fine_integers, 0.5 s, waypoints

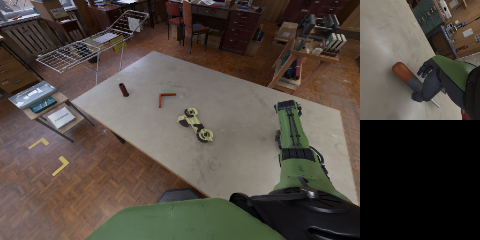R 375 -617 795, -30 13 -95, -38 -92 -1, 52, tips 15 13 124, 24 80 125, 7 80 125, -10 40 66. Base. Head -5 54. Camera 123 -7 1412, 59 -5 -81, -9 -100 0
37475,-61736,79495,-29686,5871,4941,5208,1516,1320,12428,2385,8008,12533,658,8048,12498,-1014,4029,6595,0,0,0,-862,9407

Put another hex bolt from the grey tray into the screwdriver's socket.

37413,-61771,83372,-29463,6302,5272,5229,1513,1245,12467,2383,8029,12534,662,8055,12493,-1013,4036,6535,0,-1,-2,-866,9401
